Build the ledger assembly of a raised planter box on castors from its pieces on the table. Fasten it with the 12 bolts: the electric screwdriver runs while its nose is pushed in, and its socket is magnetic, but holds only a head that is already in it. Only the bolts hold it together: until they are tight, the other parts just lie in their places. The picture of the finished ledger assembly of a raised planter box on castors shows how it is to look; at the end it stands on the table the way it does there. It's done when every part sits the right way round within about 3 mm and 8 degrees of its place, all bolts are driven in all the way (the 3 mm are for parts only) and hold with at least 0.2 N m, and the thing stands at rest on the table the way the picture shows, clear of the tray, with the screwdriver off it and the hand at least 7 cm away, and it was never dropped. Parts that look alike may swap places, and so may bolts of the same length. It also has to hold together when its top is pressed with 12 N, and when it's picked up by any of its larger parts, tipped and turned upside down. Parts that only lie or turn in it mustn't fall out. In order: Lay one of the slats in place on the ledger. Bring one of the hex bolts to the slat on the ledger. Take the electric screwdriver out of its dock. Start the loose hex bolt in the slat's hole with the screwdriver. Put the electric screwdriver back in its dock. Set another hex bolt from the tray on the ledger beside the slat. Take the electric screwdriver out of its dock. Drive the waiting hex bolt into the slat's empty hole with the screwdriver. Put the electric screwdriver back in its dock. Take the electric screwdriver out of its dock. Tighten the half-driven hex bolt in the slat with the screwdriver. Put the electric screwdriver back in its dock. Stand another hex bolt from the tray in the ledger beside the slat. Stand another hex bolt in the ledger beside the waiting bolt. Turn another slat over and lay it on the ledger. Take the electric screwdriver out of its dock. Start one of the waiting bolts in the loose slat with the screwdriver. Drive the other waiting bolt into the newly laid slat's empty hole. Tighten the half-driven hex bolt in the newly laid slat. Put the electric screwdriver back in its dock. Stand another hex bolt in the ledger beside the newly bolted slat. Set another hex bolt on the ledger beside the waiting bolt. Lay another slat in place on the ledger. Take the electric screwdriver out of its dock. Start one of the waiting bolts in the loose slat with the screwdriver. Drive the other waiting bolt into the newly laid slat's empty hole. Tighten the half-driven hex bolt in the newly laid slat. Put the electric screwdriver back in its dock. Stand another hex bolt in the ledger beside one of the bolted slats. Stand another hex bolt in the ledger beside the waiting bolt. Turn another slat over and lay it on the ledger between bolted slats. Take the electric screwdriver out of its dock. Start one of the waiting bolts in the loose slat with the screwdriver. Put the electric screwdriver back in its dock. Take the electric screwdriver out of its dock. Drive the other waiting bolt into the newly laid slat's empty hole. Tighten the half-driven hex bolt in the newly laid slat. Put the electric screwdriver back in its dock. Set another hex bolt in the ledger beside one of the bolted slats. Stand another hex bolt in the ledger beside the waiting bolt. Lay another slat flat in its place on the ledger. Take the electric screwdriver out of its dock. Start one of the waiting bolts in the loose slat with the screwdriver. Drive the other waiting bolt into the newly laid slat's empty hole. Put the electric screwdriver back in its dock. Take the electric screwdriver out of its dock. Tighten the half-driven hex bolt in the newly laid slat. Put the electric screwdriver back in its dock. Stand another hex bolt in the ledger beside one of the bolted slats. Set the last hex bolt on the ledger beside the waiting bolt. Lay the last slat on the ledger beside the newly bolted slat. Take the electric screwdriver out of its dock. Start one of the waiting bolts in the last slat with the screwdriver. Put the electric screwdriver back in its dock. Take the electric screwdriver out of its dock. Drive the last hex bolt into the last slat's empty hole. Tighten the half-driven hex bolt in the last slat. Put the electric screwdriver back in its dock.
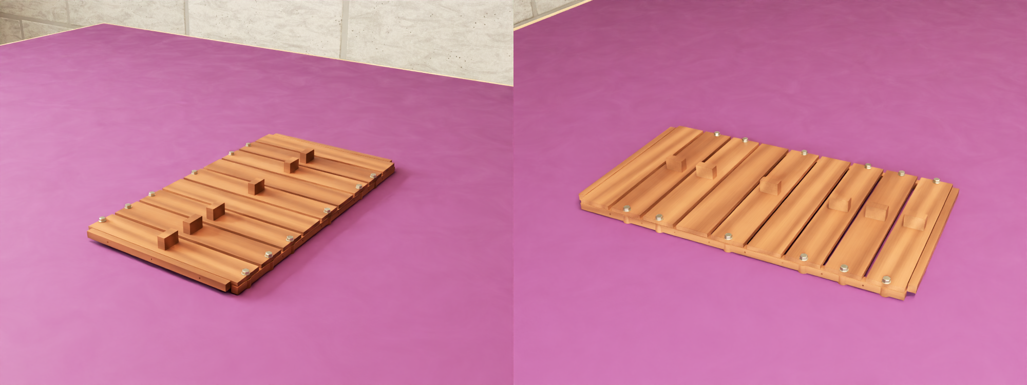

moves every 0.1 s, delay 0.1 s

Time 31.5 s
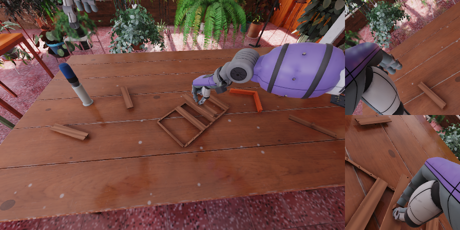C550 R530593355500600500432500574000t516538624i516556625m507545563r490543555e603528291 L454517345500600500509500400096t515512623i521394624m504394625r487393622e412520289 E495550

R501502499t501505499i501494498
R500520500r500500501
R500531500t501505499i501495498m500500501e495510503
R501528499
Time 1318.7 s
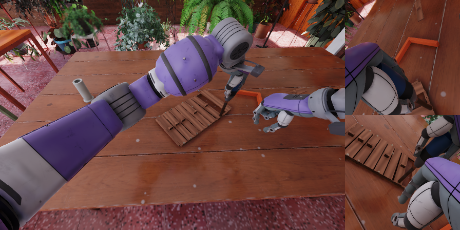C550 R572581316500600500447500585009t515530624i515564625m507544574r490540566e620551233 L555576348497600499426497433027t516473624i521430625m504431624r488434622e472554309 E513550

L498499499
hold
hold
hold
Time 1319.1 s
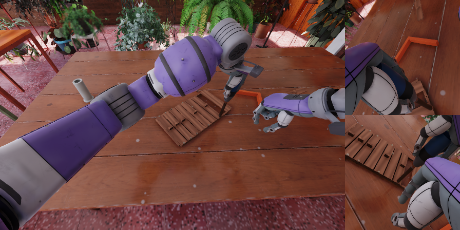C550 R572581316500600500447500585009t515530624i515564625m507544574r490540566e620551233 L554576347497600498426497433027t516473624i521430625m504431624r488434622e472554309 E513550

L500500500
hold
L500501500
L500501500
L500501499
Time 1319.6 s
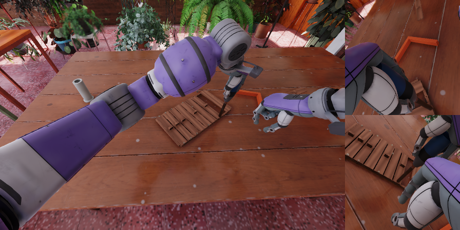C550 R572581316500600500447500585009t515530624i515564625m507544574r490540566e620551233 L554577347497600499426497433027t516473624i521430625m504431624r488434622e472554308 E513550

L500499500
L500499500t503472489
hold
hold
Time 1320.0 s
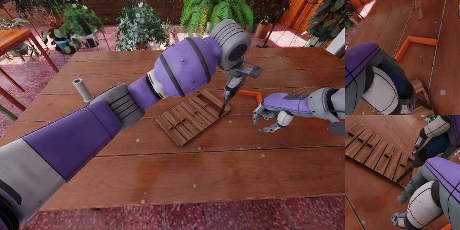C550 R572581316500600501447500585009t515530624i515564625m507544574r490540566e620551233 L554577347497600499426497432027t516473624i521430625m504431624r488434622e472555308 E513550

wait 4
L500498500
hold
hold
L500498500
hold
hold
hold
L500501500
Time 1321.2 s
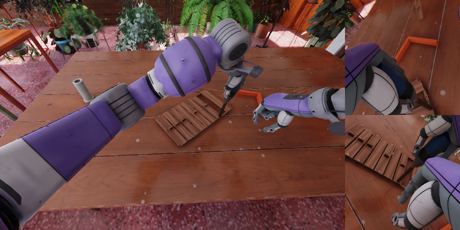C550 R572581316500600500447500585009t515530624i515564625m507544574r490540566e620551233 L554577347497600499426497433027t516473624i521430625m504431624r488434622e472554308 E513550

hold
L500502500
L500499500
hold
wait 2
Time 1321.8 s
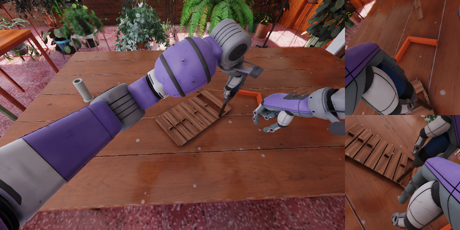C550 R572581316500600500447500585009t515530624i515564625m507544574r490540566e620551233 L554577347497600498426497433027t516473624i521430625m504431624r488434622e472555308 E513550

hold
Lt502472489
hold
hold
L500497500
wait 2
L499498500
hold
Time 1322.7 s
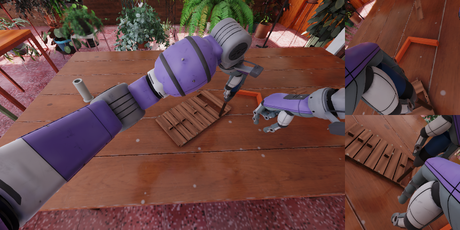C550 R572581316500600500447500585009t515530624i515564625m507544574r490540566e620551233 L554577348497600499426497433027t516473624i521430625m504431624r488434622e472554308 E513550

L500499500
L501501500
hold
L500501500
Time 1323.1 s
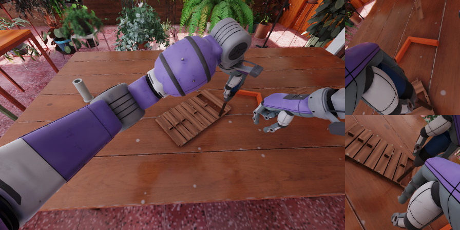C550 R572581316500600500447500585009t515530624i515564625m507544574r490540566e620551233 L554577348497600499426497432027t516473624i521430625m504431624r488434622e472554308 E513550

L500502500
L500499500
hold
hold
hold
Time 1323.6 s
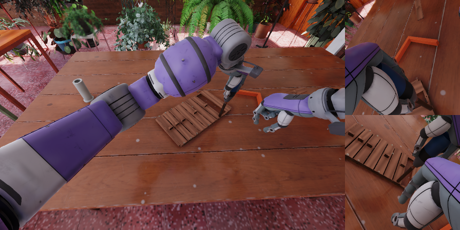C550 R572581316500600500447500585009t515530624i515564625m507544574r490540566e620551233 L554577348497600498426496433027t516473624i521430625m504431624r488434622e472554308 E513550

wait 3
Lt501472489
hold
L500498500
L499498500
hold
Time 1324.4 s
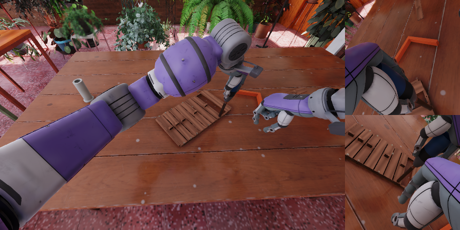C550 R572581316500600500447500585009t515530624i515564625m507544574r490540566e620551233 L554577348497600498426497433027t516473624i521430625m504431624r488434622e472554308 E513550

L500498501
hold
Lm501509496
L500500499
L500501499
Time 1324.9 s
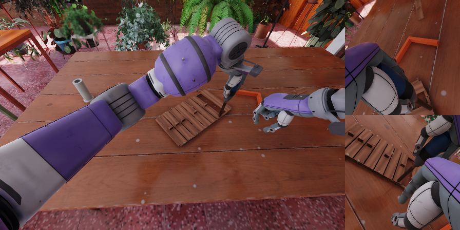C550 R572581316500600500447500585009t515530624i515564625m507544574r490540566e620551233 L554576348497600498426497432027t516473624i521430625m504431624r488434622e472554308 E513550

L499502500
L500501500
L500499500
Lt502472490
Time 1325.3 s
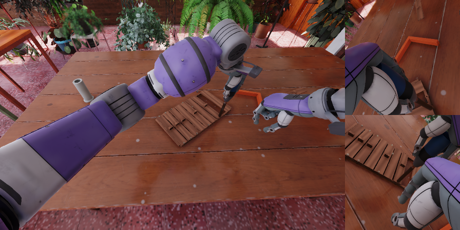C550 R572581316500600501447500585009t515530624i515564625m507544574r490540566e620551233 L554577348497600499426497433027t516473624i521431625m505431624r488434622e472555308 E513550

L500499500
hold
Lt503472489
hold
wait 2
